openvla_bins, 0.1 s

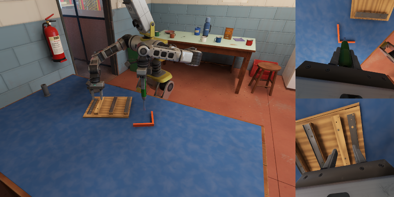R -363 -4 1214, 1 92 38, -100 0 2, 48. L -23 -74 964, 1 84 55, 19 -54 82, 28. Base. Camera 734, -1 -84 -55

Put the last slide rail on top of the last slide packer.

119 130 125 124 128 128 116 128 128 128 128 128 128 0 128 128 128
